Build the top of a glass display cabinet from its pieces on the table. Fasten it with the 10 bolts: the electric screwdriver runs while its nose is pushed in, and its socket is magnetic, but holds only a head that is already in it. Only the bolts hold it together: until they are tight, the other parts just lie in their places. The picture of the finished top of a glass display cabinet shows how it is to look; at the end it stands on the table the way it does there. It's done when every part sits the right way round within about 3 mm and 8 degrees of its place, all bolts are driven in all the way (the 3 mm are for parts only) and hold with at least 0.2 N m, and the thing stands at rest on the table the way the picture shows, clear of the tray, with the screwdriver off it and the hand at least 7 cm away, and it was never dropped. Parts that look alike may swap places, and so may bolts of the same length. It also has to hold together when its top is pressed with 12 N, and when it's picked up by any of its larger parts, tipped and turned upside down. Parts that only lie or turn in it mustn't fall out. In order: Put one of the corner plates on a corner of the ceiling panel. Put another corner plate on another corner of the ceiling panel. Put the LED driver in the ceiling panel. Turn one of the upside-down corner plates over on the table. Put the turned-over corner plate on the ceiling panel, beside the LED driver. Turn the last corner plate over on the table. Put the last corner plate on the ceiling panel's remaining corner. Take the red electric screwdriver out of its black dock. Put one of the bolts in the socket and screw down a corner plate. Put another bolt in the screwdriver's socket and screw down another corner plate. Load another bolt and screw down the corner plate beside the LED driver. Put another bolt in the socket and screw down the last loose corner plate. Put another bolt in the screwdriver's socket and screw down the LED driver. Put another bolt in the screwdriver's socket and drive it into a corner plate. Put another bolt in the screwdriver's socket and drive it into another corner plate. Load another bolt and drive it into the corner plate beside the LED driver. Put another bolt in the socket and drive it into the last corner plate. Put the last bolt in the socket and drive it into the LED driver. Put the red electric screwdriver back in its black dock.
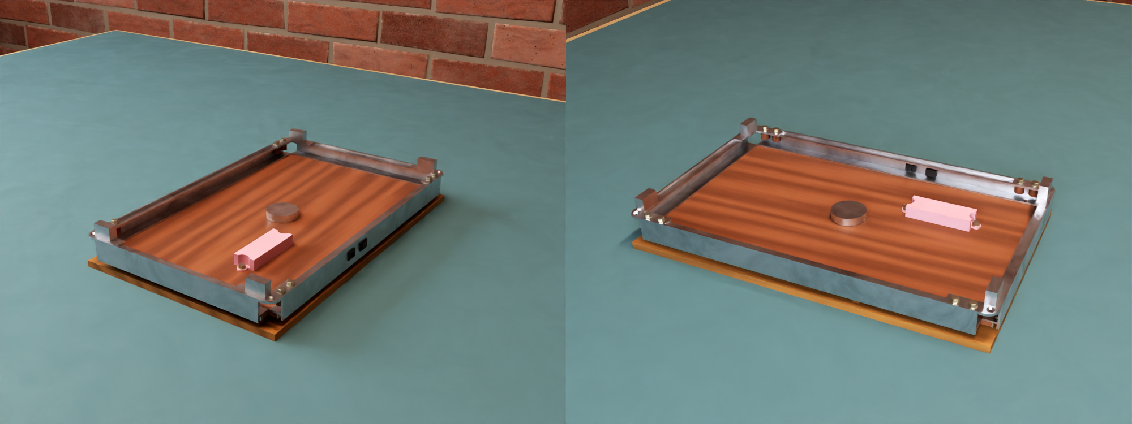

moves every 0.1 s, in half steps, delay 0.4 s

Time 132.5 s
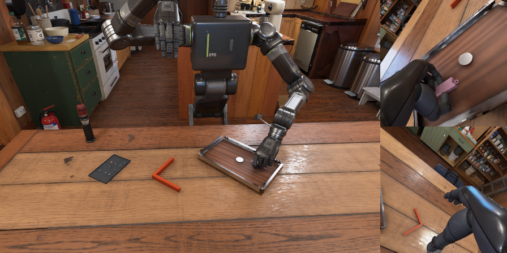C532 R486539433500600500506500400096t515488623i521606624m504606625r487607622l472604602e427536484 L572656424497600500567502574007t517469606i518437607m506456563r490457556l478458551e635602505

hold
Lt500496499i500504499
hold
hold
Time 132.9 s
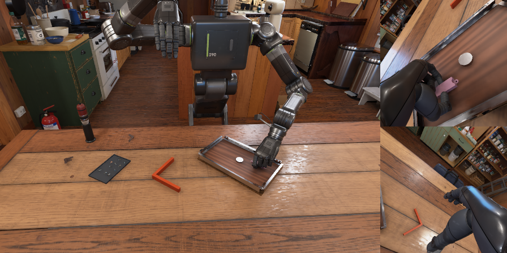C532 R486539433500600500506500400096t515488623i521606624m504606625r487607622l472604602e427536484 L572656424497600500567502574006t517468606i518438607m506456563r490456556l478458551e634603505

hold
Lt500499500i500501500
Lt500501500i500499500
Lt500502500i500498500
